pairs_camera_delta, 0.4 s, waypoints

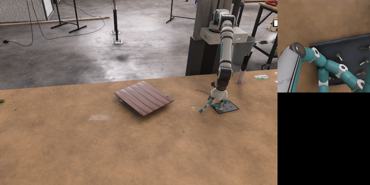R 487 98 1393, -1 82 57, 69 42 -59, 4, tips 0 -8 133, 113 -37 129, 5 6 133, -9 11 132, -113 -37 129. Base. Camera 864, 0 -83 -56

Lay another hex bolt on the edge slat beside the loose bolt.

position x=+0 y=+2 z=+2 rotation rx=+0.1 ry=+0.1 rz=+0.0 grip=-4 thumb thumb_x=+0 thumb_y=+2 thumb_z=-3 index index_x=-6 index_y=+2 index_z=+5 middle middle_x=-2 middle_y=-1 middle_z=-3 ring ring_x=+3 ring_y=-2 ring_z=-2 little little_x=+4 little_y=+1 little_z=+4 | base forward=+0 left=+0 turn_left=+0.0
